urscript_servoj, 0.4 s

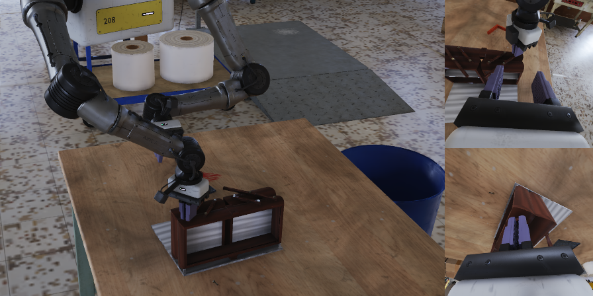R joints 70 17 -115 78 74 -57 -45, 500 -72 182, 0 0 -100, -91 -42 0, 5. L joints 28 22 -96 115 -43 -81 -93, 341 -25 274, 90 -26 -36, -27 -96 0, 54. Torso joints 583. Base. Camera 1778 -906 1174, -71 52 -46, 58 81 2
servoj([1.2137, 0.2884, -2.0088, 1.3535, 1.2981, -0.9917, -0.7804]) # right
rq_move(241) # right
servoj([0.4945, 0.3814, -1.6751, 2.0063, -0.7454, -1.4089, -1.6313]) # left
rq_move(108) # left
set_torso([0.583])
set_base([0.000, 0.000, 0.0000])

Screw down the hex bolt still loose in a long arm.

servoj([1.1614, 0.3095, -1.9209, 1.3529, 1.2424, -1.0404, 0.1658]) # right
rq_move(255) # right
servoj([0.4948, 0.3818, -1.6749, 2.0073, -0.7450, -1.4095, -1.6321]) # left
set_base([0.000, 0.000, -0.0003])
